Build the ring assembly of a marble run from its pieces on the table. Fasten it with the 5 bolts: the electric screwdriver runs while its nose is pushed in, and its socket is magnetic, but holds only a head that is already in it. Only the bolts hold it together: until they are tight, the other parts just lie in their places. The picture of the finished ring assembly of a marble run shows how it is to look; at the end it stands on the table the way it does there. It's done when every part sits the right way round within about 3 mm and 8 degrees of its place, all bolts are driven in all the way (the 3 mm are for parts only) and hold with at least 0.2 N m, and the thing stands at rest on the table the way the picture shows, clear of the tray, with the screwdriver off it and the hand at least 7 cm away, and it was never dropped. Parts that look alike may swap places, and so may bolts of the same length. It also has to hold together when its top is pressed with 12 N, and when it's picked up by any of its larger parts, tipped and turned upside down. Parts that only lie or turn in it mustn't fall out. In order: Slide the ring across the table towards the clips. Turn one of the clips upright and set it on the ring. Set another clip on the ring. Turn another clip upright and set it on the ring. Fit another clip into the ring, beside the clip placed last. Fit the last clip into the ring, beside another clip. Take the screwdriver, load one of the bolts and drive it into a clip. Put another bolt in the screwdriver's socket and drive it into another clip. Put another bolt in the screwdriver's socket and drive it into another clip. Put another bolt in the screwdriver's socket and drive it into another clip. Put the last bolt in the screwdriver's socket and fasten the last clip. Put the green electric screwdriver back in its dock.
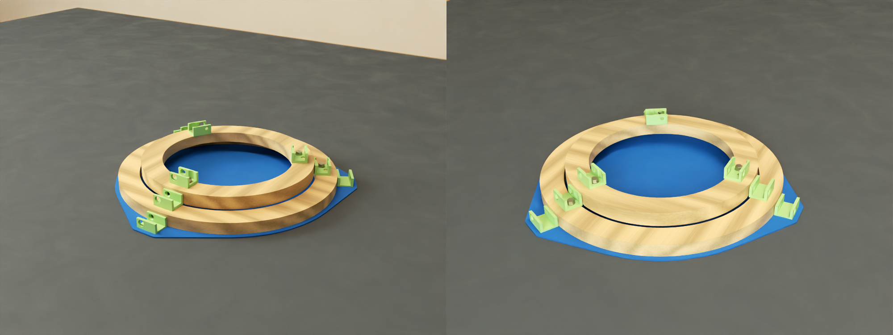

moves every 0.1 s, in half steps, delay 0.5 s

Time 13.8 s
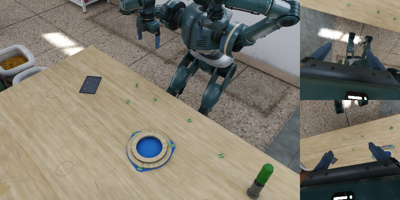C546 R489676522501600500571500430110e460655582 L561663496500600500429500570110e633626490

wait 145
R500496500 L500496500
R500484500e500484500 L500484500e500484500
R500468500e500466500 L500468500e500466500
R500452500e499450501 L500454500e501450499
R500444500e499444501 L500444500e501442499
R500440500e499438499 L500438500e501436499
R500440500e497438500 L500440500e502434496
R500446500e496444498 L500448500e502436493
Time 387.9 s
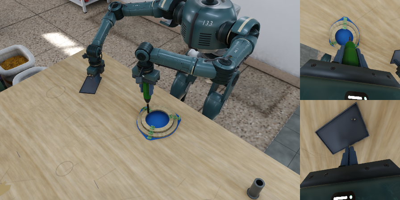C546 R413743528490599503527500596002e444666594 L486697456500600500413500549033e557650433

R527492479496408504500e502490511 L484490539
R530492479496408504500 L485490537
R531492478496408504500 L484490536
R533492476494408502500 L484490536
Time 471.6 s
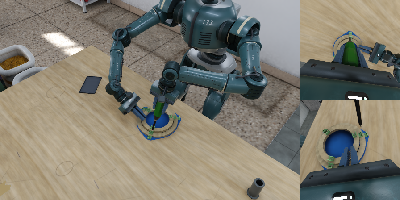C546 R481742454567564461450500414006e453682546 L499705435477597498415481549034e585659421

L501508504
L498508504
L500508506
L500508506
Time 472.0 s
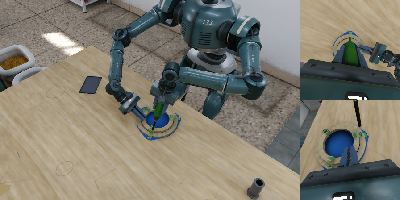C546 R481742454567564461450500414006e453682546 L499707435477597498415481549034e585660421

L501508504
L499506501
L499506499
L499504499
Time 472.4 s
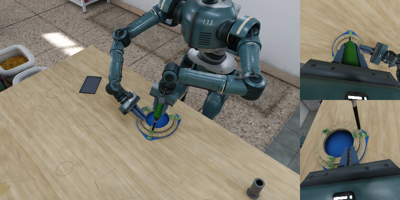C546 R481742454567564461450500414006e453682546 L499709436477597498415481549034e584661421

L499504499
L499502499
L499502499
L500502500
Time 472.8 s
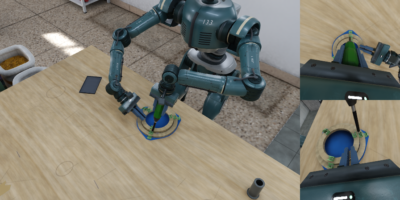C546 R481742454567564461450500414006e453682546 L499711437477597498415481549034e584662421

L500502500
L500502500
L500504500
L500504500
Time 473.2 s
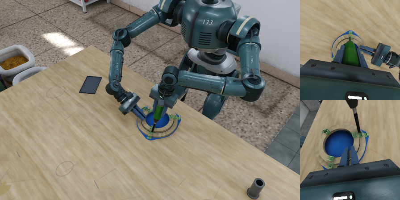C546 R481742454567564461450500414006e453682546 L499712436477597498415481549034e584662421

L500502500
L500502500
L500504500
L500498500
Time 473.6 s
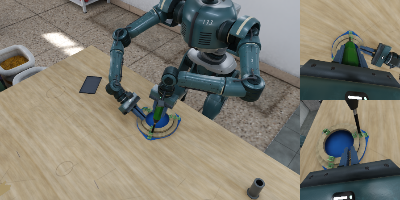C546 R481742454567564461450500414006e453682546 L499713436478597498415481549034e584663421

hold
hold
hold
hold
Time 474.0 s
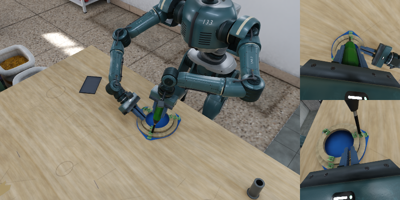C546 R481742454567564461450500414006e453682546 L499714436477597498415481549034e584663421

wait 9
L497494500499500496500
L492492499501500492500
L486494499501500486500
L483496499501500486500
L480498499501500486500
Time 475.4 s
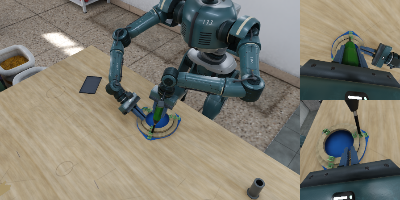C546 R481742454567564461450500414006e453682546 L499714436477597498415481549034e584663421

L480498499501500486500
L480498499501500486500
L483498499501500486500
L486498499501500489500
